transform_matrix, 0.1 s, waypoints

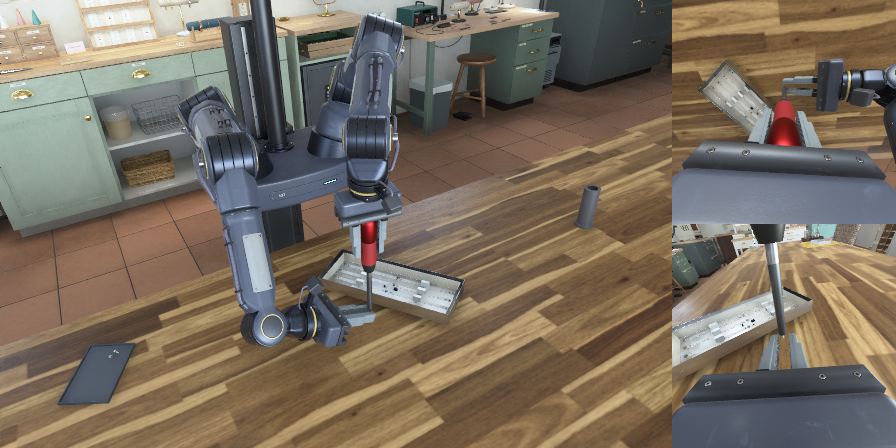R 583 -71 58, -1 95 -32, 100 1 -1, 14. L 581 -60 217, -4 1 -100, -16 -99 0, 35. Base. Camera 1233 -435 742, -76 37 -53, 46 89 -6
right matrix: 0.002 1.000 -0.015 0.583 0.319 0.014 0.948 -0.071 0.948 -0.006 -0.319 0.058; gripper: 0.014
left matrix: 0.986 -0.161 -0.043 0.581 -0.160 -0.987 0.008 -0.060 -0.043 -0.001 -0.999 0.217; gripper: 0.035
base: 0.000 0.000 0.000

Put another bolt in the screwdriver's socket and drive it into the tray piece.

right matrix: 0.000 1.000 -0.013 0.583 0.318 0.013 0.948 -0.072 0.948 -0.004 -0.318 0.059
left matrix: 0.985 -0.166 -0.042 0.581 -0.165 -0.986 0.007 -0.060 -0.043 0.000 -0.999 0.227; gripper: 0.025
base: 0.000 -0.001 0.000
